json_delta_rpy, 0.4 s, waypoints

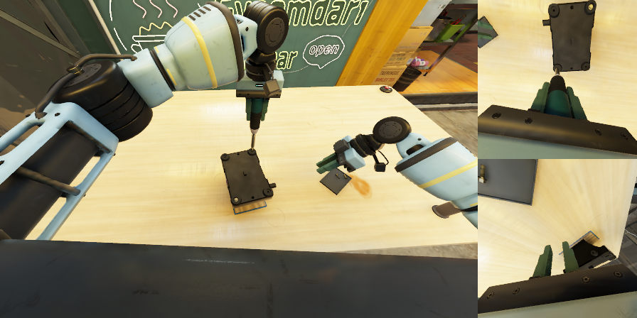R 498 -274 114, -1 54 -84, -95 27 18, 21. L 563 -32 278, 1 -1 -100, 0 100 -1, 31. Base. Camera 173 3 578, 60 2 -80, 4 -100 0

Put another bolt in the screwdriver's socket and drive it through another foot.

{"right": {"position": {"x": 7.6, "y": -38.9, "z": -14.1}, "rotation": {"roll": -17.7, "pitch": -14.5, "yaw": 42.0}}, "left": {"position": {"x": -0.4, "y": 0.0, "z": 1.3}, "rotation": {"roll": 0.2, "pitch": 0.2, "yaw": -0.1}, "grip": 0.00}, "base": {"forward": 0.0, "left": 0.1, "turn_left": 0.0}}
